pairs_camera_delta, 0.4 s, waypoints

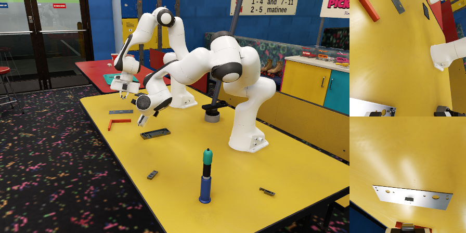R -369 -145 1936, -16 99 -6, 98 17 14, 15. L -139 -27 1531, 2 14 99, 48 -87 11, 55. Camera 711, 1 -92 -39

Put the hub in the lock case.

R: position x=+34 y=+6 z=-49 rotation rx=-3.3 ry=-32.7 rz=-9.1 grip=-15 | L: position x=+9 y=-27 z=-4 rotation rx=+22.8 ry=+1.6 rz=-12.9
